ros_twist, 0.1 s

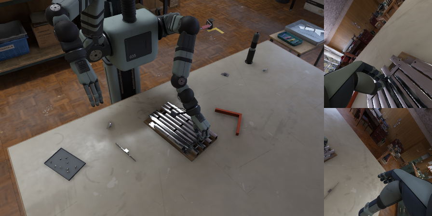R 446 -343 376, 0 0 -100, 100 0 0, 81, tips 13 -10 103, 18 89 104, 3 89 105, -11 90 102. L 592 36 39, 10 1 -99, -98 -19 -10, 3, tips 13 -33 103, 19 -49 105, 5 -49 104, -9 -36 47. Base. Camera 1088 -501 939, -58 39 -71, 55 84 1

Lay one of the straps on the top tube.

right_twist: {linear: {x: 0.000, y: 0.000, z: 0.000}, angular: {x: 0.00, y: 0.00, z: 0.00}}
right_gripper: {position: 0.081}
right_thumb: {thumb_x: 0.000, thumb_y: 0.000, thumb_z: 0.000}
right_index: {index_x: 0.000, index_y: 0.000, index_z: 0.000}
right_middle: {middle_x: 0.000, middle_y: 0.000, middle_z: 0.000}
right_ring: {ring_x: 0.000, ring_y: 0.000, ring_z: 0.000}
left_twist: {linear: {x: 0.000, y: 0.000, z: 0.000}, angular: {x: 0.00, y: 0.00, z: 0.00}}
left_gripper: {position: 0.005}
left_thumb: {thumb_x: 0.000, thumb_y: 0.071, thumb_z: 0.020}
left_index: {index_x: 0.001, index_y: -0.051, index_z: 0.011}
left_middle: {middle_x: 0.000, middle_y: -0.041, middle_z: 0.011}
left_ring: {ring_x: 0.000, ring_y: 0.000, ring_z: 0.000}
cmd_vel: {linear: {x: 0.000, y: 0.000}, angular: {z: 0.00}}
